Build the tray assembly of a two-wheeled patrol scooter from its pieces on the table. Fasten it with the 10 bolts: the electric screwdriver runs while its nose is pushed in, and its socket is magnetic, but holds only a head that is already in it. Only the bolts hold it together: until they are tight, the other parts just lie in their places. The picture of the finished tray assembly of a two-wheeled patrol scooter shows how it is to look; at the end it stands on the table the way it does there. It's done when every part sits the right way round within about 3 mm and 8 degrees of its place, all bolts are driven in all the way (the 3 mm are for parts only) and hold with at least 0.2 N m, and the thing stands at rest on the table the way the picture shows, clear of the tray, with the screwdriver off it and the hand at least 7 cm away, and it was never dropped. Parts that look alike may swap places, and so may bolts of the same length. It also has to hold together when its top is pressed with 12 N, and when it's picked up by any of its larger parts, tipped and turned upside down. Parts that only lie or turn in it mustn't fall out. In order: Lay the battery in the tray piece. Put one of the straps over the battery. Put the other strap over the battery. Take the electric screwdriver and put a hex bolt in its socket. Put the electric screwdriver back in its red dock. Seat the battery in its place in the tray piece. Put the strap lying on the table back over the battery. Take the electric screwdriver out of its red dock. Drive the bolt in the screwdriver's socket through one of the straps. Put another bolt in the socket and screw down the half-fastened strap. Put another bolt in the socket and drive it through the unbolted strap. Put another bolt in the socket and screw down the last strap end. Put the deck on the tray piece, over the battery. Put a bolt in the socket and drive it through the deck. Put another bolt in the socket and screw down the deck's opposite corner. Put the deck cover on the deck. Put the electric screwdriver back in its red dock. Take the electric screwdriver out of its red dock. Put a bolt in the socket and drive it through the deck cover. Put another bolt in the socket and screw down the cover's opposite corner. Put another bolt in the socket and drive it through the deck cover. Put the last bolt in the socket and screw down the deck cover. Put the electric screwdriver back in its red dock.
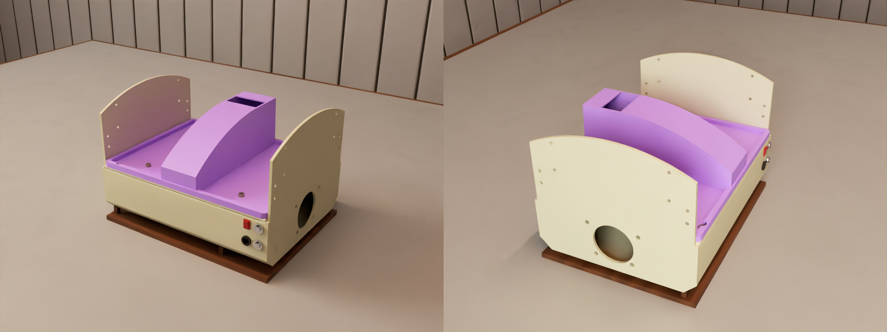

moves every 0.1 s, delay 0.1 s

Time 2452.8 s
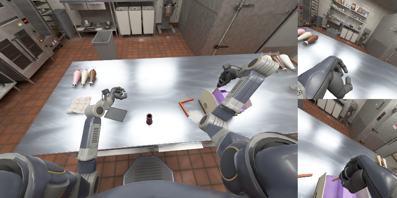C554 R616614364500600504526496596027t516527624i523569625m506569624r490543556l478541551e575615293 L463630355576549543549500413004t517467607i518440608m506457574r490459566l478461559e436635237

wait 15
Ri499486496
R499503500
R498508501
R498510501
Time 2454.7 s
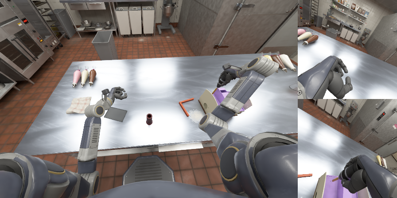C554 R616615364500600504526496596027t516527624i523569625m506569624r490543556l478541551e575616292 L463630355576549543549500413004t517467607i518440608m506457574r490459566l478461559e436635237

R499508500
R500505500
R500502500
R499501499
